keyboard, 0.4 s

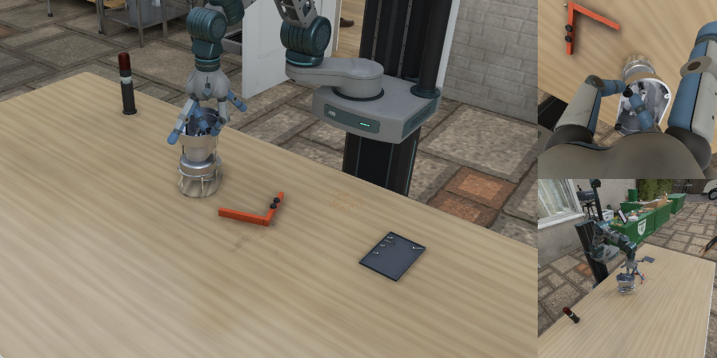R -128 693 1301, 0 100 0, -75 0 66, 15, tips 0 -16 157, 121 0 141, 0 17 158, -122 0 140. Base. Camera 888, 2 54 84, 100 -3 0

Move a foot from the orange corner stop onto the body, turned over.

> d1 f1 x4
